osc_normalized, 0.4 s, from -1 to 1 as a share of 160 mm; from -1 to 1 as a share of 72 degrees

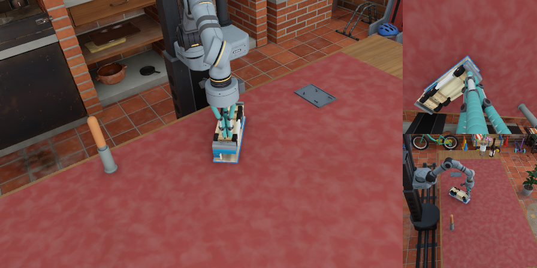R 580 -201 120, 0 1 -100, 82 -57 -1, 6. Base. Camera 1436 -639 906, -72 29 -63, 46 88 -13

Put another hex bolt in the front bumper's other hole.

[-0.001, -0.006, -0.070, -0.006, 0.000, 0.001, 1.00, 0.000, 0.000, 0.000]
